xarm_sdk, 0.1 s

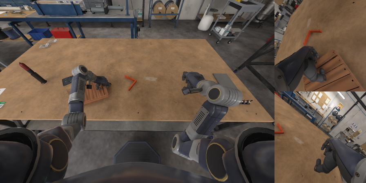R 446 -270 254, 34 1 -94, 94 0 34, 22, tips 17 21 107, 17 73 108, 6 44 74, -10 40 66, -21 39 60. L 569 278 52, 3 16 -99, -40 91 14, 26, tips 16 -18 107, 16 -75 108, 6 -43 74, -10 -40 66, -21 -40 59. Base. Head 0 55. Camera 106 0 668, 57 0 -82, 0 -100 0
right.set_servo_cartesian([446.4, -269.7, 253.7, 159.9, -0.4, 90.4])
right.set_gripper_position(193)
right.move_thumb(16.8, 21.4, 106.6)
right.move_index(16.9, 72.6, 107.7)
right.move_middle(6.2, 43.8, 73.9)
right.move_ring(-9.6, 39.9, 65.9)
right.move_little(-21.0, 38.8, 59.6)
left.set_servo_cartesian([569.2, 278.5, 51.6, 172.1, 5.1, -157.0])
left.set_gripper_position(230)
left.move_thumb(15.9, -18.5, 106.8)
left.move_index(16.2, -75.5, 107.8)
left.move_middle(6.4, -43.3, 74.0)
left.move_ring(-9.8, -40.4, 66.0)
left.move_little(-20.9, -39.5, 59.3)
base.move(0.0, 0.0, 0.0)
head.move(-0.1, 54.9)

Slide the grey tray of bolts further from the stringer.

right.set_servo_cartesian([446.5, -269.7, 253.6, 159.9, -0.5, 90.5])
right.set_gripper_position(195)
right.move_thumb(16.7, 21.3, 106.6)
right.move_index(16.9, 72.7, 107.7)
right.move_middle(6.3, 44.0, 73.7)
right.move_ring(-9.7, 39.9, 65.5)
right.move_little(-20.8, 38.7, 58.9)
left.set_servo_cartesian([567.5, 282.2, 51.2, 172.1, 5.0, -157.0])
left.set_gripper_position(229)
left.move_thumb(16.1, -18.6, 106.8)
left.move_index(15.9, -75.4, 107.8)
left.move_middle(6.4, -43.4, 73.7)
left.move_ring(-9.8, -40.4, 65.3)
left.move_little(-20.8, -39.5, 59.3)
base.move(0.1, -0.1, 0.0)
